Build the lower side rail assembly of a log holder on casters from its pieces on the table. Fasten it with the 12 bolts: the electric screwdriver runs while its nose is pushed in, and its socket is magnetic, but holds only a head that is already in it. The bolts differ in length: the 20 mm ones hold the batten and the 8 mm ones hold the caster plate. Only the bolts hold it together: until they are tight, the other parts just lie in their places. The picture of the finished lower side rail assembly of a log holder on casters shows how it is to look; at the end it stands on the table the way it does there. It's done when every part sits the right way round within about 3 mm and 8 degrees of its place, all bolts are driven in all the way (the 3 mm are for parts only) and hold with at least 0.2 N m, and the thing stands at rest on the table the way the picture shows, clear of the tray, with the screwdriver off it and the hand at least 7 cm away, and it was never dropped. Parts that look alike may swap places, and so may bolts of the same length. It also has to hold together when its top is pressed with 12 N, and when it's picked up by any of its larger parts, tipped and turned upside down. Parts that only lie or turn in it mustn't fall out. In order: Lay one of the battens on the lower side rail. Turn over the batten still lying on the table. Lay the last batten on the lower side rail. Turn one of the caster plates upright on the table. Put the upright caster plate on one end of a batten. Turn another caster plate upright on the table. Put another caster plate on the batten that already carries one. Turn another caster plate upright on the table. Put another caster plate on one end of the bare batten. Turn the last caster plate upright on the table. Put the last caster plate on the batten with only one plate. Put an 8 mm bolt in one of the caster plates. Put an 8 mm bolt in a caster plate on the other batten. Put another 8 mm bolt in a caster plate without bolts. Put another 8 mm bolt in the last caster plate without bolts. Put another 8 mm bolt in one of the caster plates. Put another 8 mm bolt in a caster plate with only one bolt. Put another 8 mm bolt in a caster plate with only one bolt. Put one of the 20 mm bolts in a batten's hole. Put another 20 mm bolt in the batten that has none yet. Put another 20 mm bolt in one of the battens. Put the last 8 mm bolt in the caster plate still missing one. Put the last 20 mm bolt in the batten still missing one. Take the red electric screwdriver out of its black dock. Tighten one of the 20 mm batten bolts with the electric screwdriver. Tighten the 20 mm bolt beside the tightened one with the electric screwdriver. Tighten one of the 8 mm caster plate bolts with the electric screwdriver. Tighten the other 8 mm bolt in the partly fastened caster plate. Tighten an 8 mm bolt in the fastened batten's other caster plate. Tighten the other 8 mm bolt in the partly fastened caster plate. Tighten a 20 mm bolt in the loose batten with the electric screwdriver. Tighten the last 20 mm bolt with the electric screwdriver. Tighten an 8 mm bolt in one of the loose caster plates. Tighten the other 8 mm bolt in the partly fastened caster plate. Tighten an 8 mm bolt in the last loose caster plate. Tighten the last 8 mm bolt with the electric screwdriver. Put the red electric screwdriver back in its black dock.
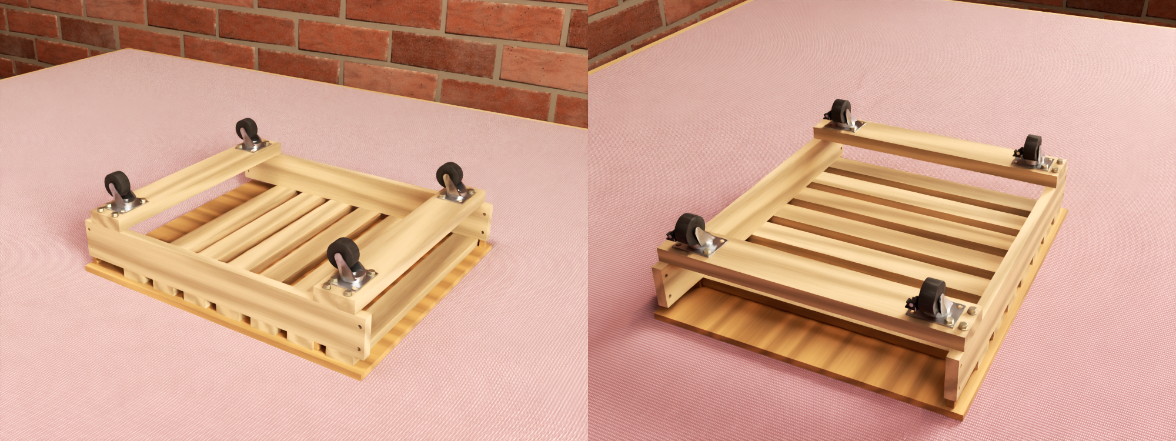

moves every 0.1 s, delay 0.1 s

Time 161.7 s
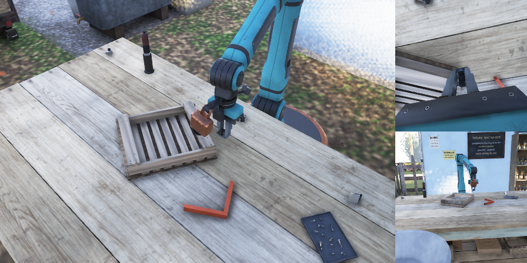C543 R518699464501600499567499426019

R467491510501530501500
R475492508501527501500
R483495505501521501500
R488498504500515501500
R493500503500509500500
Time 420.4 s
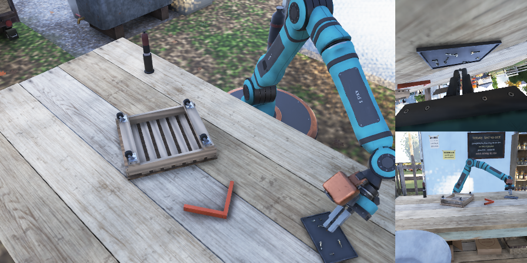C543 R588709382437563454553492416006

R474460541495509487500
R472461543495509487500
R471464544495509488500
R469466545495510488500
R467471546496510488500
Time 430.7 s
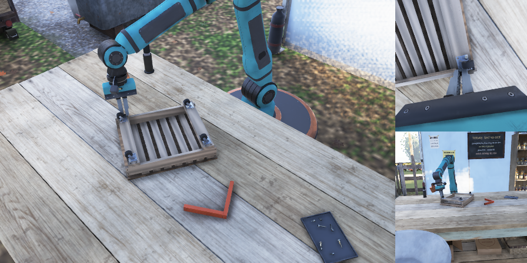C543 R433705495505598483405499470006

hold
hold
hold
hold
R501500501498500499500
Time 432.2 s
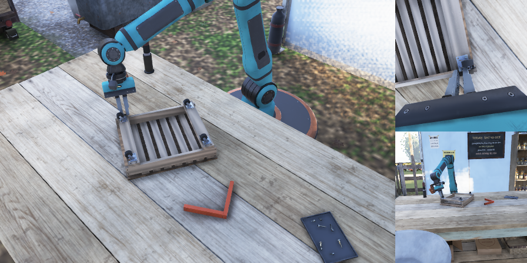C543 R432705495509596472405500470010

hold
R501498501
R501496502
R501493504
R500491505
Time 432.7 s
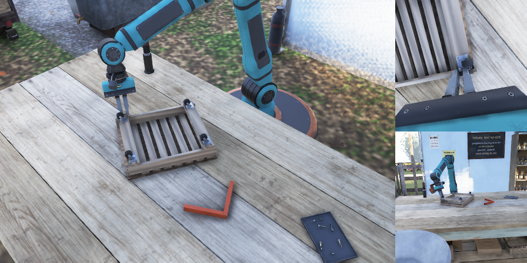C543 R432704495509596472405500470010

R500491505
R499492504
R500494502
hold
hold
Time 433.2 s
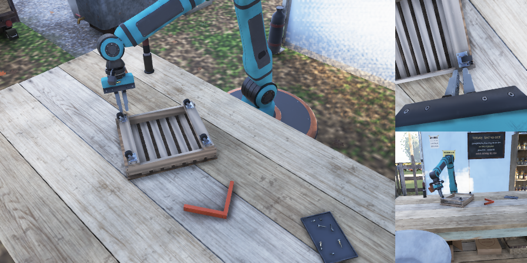C543 R432701497509596472405500470010

hold
hold
hold
hold
hold
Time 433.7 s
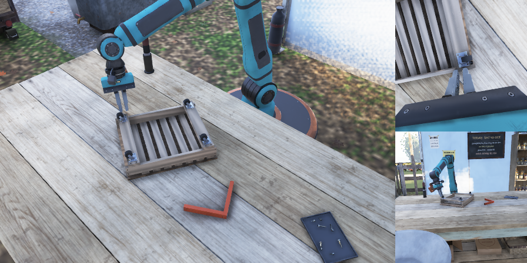C543 R432701497509596472405500470010

hold
hold
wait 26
R501497500
R501495500
R503491499501499501500
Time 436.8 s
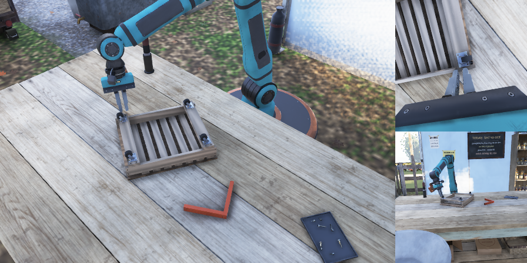C543 R432701497509596472405500470010

R505487498
R512481492502497503500
R520475485503496505500
R529471477505494506500
R536469471505493507500
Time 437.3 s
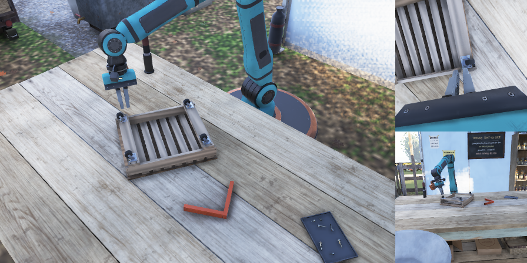C543 R437693493506597475406497466010

R541472467506493507500
R545475465505493508500
R547480464506492507500
R548484464505492507500
R549488463506492507500
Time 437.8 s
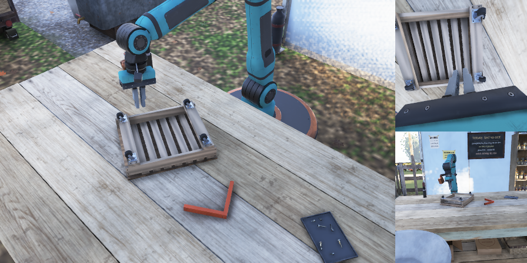C543 R455682477497599485412490454010

R549491462505492507500
R549495461505492507500
R548497462505493507500
R548497462506493507500
R548498461506493507500
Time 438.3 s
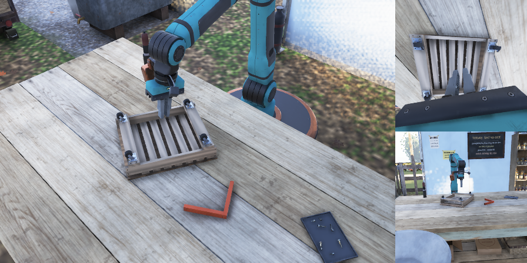C543 R477680459486599494419485443010

R548498460505492507500
R548499461505492507500
R548499462505492507500
R548500461505492507500
R548500461505492507500
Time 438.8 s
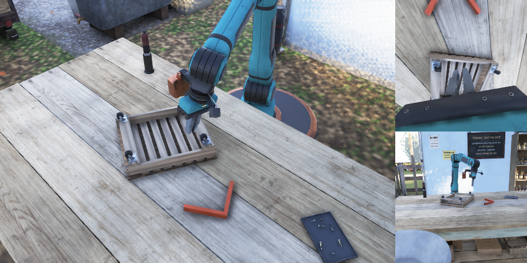C543 R499679441475597501429482432010

R548499462505493507500
R548499462506493507500
R548498462506493507500
R548499462506492507500
R548499462505492507500
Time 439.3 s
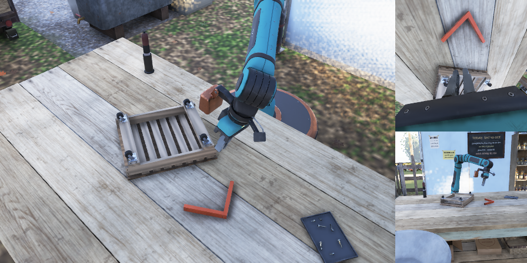C543 R521679422463593506440481423010

R548499463505492507500
R549500463505492507500
R549500463505492507500
R548501463505492508500
R547502463506493508500
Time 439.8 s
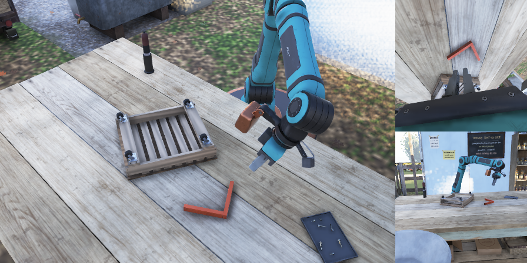C543 R543680404452587509452482414010

R547505463506493507500
R546508462506493507500
R546512463505492507500
R544517464505492508500
R542523466505492508500
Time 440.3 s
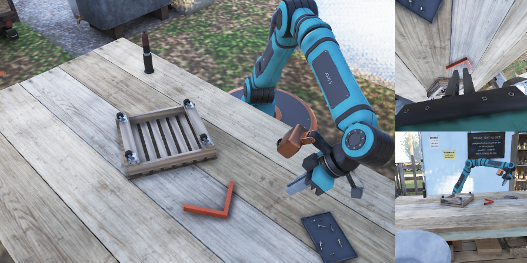C543 R564684386440580511465486407010

R540529469506493507500
R538535471506493507500
R534539473506492507500
R531541476505492508500
R525538481505492508500
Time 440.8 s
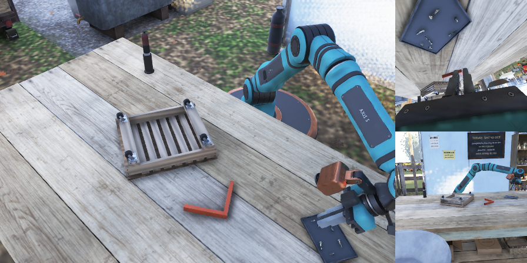C543 R582699371430571510478492403010

R519532485505492508500
R513524490505493507500
R509517494505494506500
R506512497504495505500
R503509499503496504500
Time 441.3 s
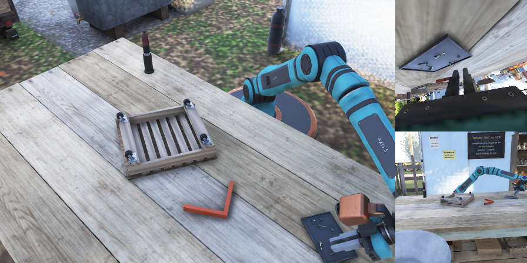C543 R589712365422562508489499401010

R501507500
R500505500
R500502500
R500500501
hold
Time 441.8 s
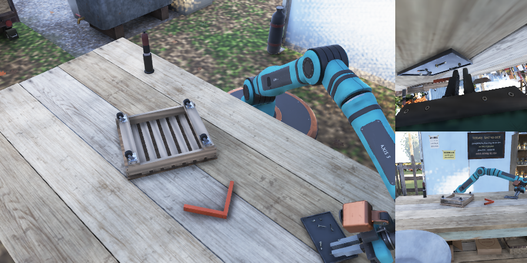C543 R590716365420559507492500400010

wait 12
R500499501
R500501501500499500500
R500503501
R500503501
R500503501
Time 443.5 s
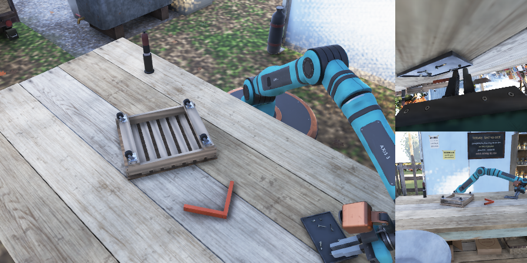C543 R590717365420559506493500400010

R500502501
R500501501
R500500501
R499500502
R499500502
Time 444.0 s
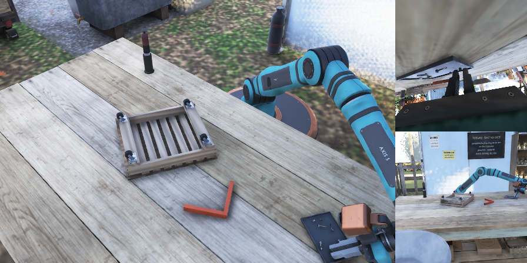C543 R590718365420559506493500400010

hold
R500499501
hold
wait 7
R500498501500500500497
R500498501500500500506
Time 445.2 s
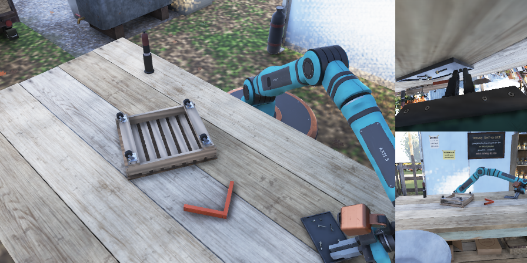C543 R590719365420559506493500400010

R500498501500500500506
hold
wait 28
R500498501500500500490
R500495501
R499493503
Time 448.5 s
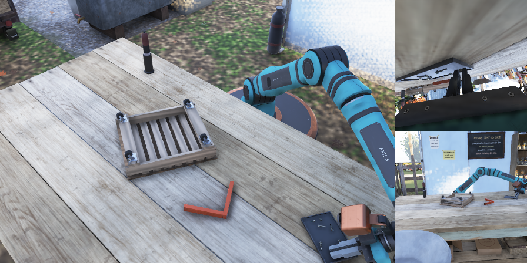C543 R590719365420559506493501400006

R498489506498502499500
R496487513497504497500
R492485523496506494500
R488483534495509492500
R483480544493511491500
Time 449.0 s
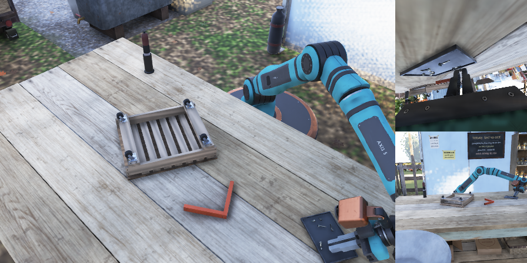C543 R588714370423563508487497401006

R481480551492512490500
R480481554492513489500
R478483556492513489500
R476486556493513489500
R475489557493513489500
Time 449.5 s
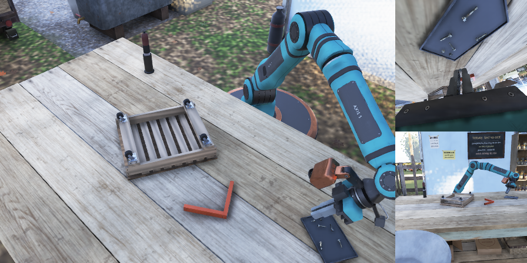C543 R579707393436576513467488406006

R474491556492513489500
R474493556492513490500
R473494555492513490500
R472496554492513489500
R471496554492513489500
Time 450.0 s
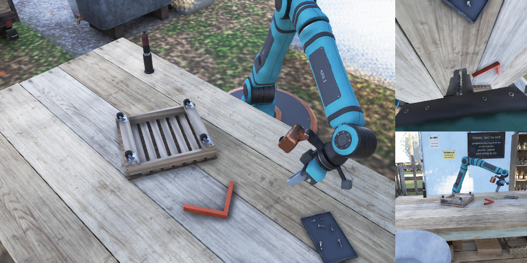C543 R567704419452587514447484417006

R470495554493512489500
R469494553493512490500
R468494551492513490500
R466495549492513490500
R465495548492513489500
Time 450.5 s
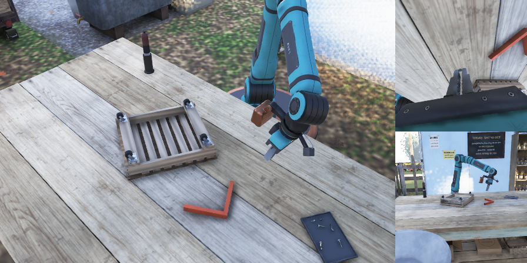C543 R553702442470595510429484432006

R462495547492512489500
R459494545492513490500
R455493541492513490500
R452493535493513490500
R448492528493512490500
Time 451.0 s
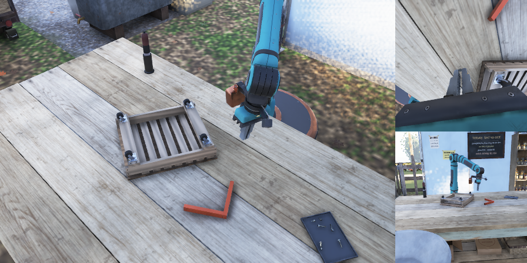C543 R535701463488599501414490450006

R447491520493512491500
R449491511493511492500
R456492504494510493500
R466496498495508494500
R477500496496505496500
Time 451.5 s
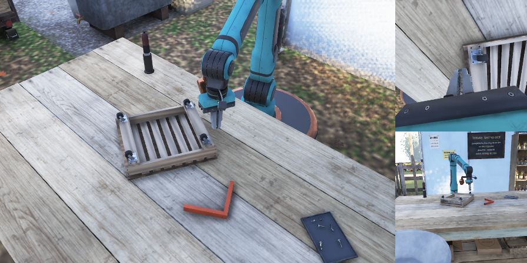C543 R512697469502600491406498466006

R488506496
R495508497499501500500
R499508497
R501506498
R501504499
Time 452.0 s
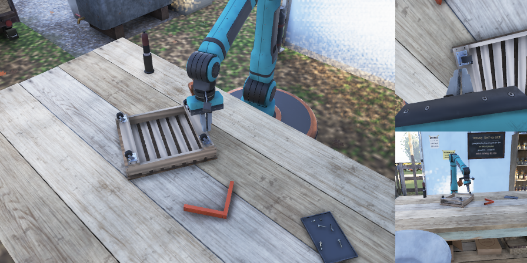C543 R508700467504599488405500470006

R501503500
hold
hold
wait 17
R500499500
R501500498
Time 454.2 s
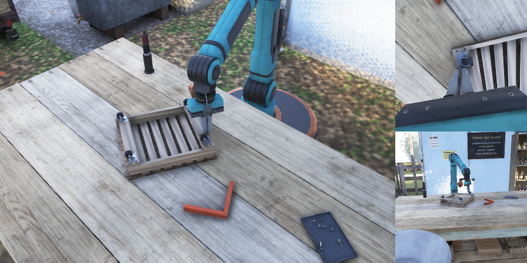C543 R508702467504599488405500470006

R502501497
R502502497
R501501498
R501501499
hold
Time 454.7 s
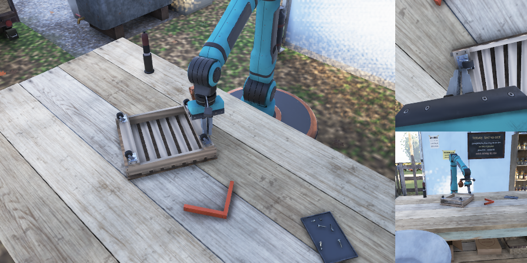C543 R508703465504599488405500469006

hold
R500500501
hold
hold
hold
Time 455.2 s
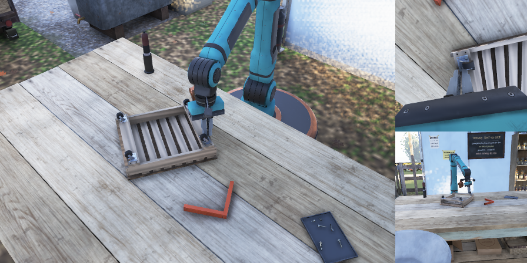C543 R508703465504599488405500469006

hold
hold
hold
hold
hold
